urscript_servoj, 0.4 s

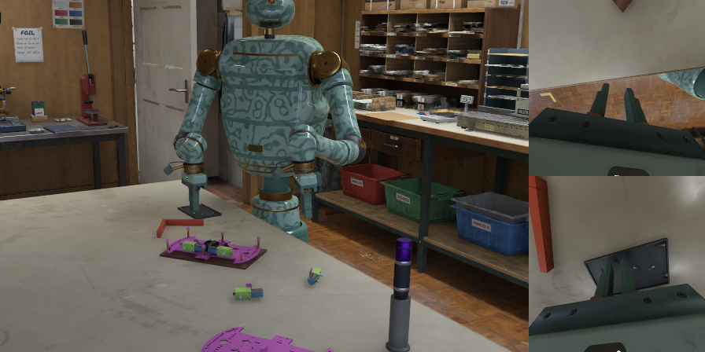R joints 20 15 -41 103 68 -130 -58, 368 -110 28, 0 0 -100, -52 -86 0, 13. L joints 32 28 -11 88 88 -147 15, 472 367 108, -6 6 -100, -79 -62 1, 28. Torso joints 365. Base. Camera 2063 1158 626, -84 -49 -23, -51 86 1
servoj([0.3544, 0.2535, -0.7166, 1.7948, 1.1907, -2.2752, -1.0041]) # right
rq_move(224) # right
servoj([0.5554, 0.4943, -0.1974, 1.5288, 1.5391, -2.5668, 0.2677]) # left
rq_move(190) # left
set_torso([0.365])
set_base([0.000, 0.000, 0.0000])

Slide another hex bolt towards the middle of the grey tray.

servoj([0.3498, 0.2401, -0.6949, 1.8211, 1.2252, -2.3418, -0.9695]) # right
